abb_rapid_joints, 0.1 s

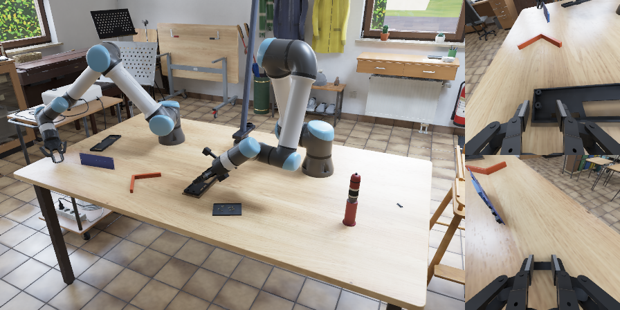R joints -66 38 93 95 53 40, 528 -788 24, 36 67 -64, 88 -47 0, 28. L joints 9 24 134 181 42 106, 475 36 74, 13 -77 -63, -99 -3 -17, 42. Camera 1565 768 819, -79 -42 -44, -46 89 -2
T_ROB_R: MoveAbsJ [-66.2,38.4,92.9,95.2,52.9,39.6], vmax, fine, tool0;
T_ROB_R: g_MoveTo 27.6;
T_ROB_L: MoveAbsJ [9.2,24.1,134.4,180.5,42.5,106.1], vmax, fine, tool0;
T_ROB_L: g_MoveTo 41.7;

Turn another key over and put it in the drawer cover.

T_ROB_R: g_MoveTo 23.7;
